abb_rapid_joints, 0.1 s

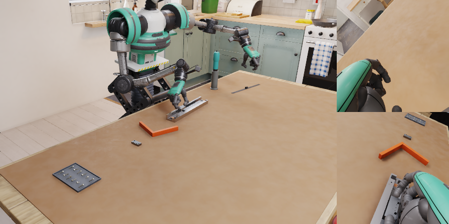R joints 12 8 -30 117 -35 -114 107, 435 -176 37, 31 3 -95, 6 -100 -1, 22, tips 17 21 107, 17 71 108, 6 45 63, -11 43 56, -22 42 51. L joints 38 75 -33 110 69 -57 16, 518 333 142, 0 0 -100, -97 25 0, 29, tips 16 -17 107, 16 -77 108, 7 -44 74, -10 -40 66, -21 -39 60. Torso joints 233. Base. Camera 1334 -1307 658, -60 69 -41, 75 66 1
T_ROB_R: MoveAbsJ [11.9,7.6,-29.6,116.5,-34.5,-114.1,107.1], vmax, fine, tool0;
T_ROB_R: g_MoveTo 21.6;
T_ROB_R: Set_thumb [16.9,21.3,106.9];
T_ROB_R: Set_index [17.4,70.9,108.1];
T_ROB_R: Set_middle [6.2,44.8,62.7];
T_ROB_R: Set_ring [-10.5,42.7,56.2];
T_ROB_R: Set_little [-21.8,41.9,51.1];
T_ROB_L: MoveAbsJ [38.3,75.3,-32.6,110.1,68.5,-57.0,15.6], vmax, fine, tool0;
T_ROB_L: g_MoveTo 28.6;
T_ROB_L: Set_thumb [16.3,-17.0,106.9];
T_ROB_L: Set_index [16.5,-77.4,107.9];
T_ROB_L: Set_middle [6.5,-43.7,74.0];
T_ROB_L: Set_ring [-9.6,-39.8,65.8];
T_ROB_L: Set_little [-21.0,-39.3,59.8];
Set_torso [233.1];
Set_base [0.0,0.0,0.0];

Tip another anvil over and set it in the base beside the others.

T_ROB_R: MoveAbsJ [10.7,8.0,-29.4,117.3,-34.5,-112.5,108.4], vmax, fine, tool0;
T_ROB_R: g_MoveTo 6.4;
T_ROB_R: Set_thumb [16.8,31.2,103.7];
T_ROB_R: Set_index [18.7,61.2,104.5];
T_ROB_R: Set_middle [6.2,44.6,62.9];
T_ROB_R: Set_ring [-10.8,42.9,55.9];
T_ROB_R: Set_little [-21.3,41.9,51.1];
T_ROB_L: g_MoveTo 28.7;
T_ROB_L: Set_thumb [16.2,-17.4,106.9];
T_ROB_L: Set_index [16.5,-76.7,107.9];
T_ROB_L: Set_middle [6.5,-43.7,74.1];
T_ROB_L: Set_ring [-9.6,-39.9,65.9];
T_ROB_L: Set_little [-20.9,-39.6,59.5];
Set_base [0.0,0.2,0.0];
